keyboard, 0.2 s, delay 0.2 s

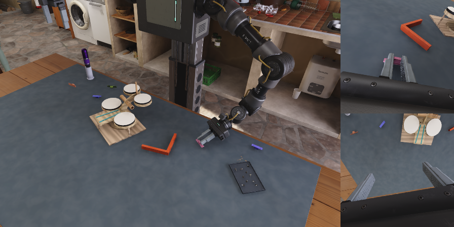R -470 320 1014, 0 100 0, 81 0 -58, 110. L 151 793 800, -82 43 -37, -41 0 91, 17. Camera 823, 0 62 78, 100 0 0

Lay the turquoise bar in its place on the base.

L> f1 s1 z13
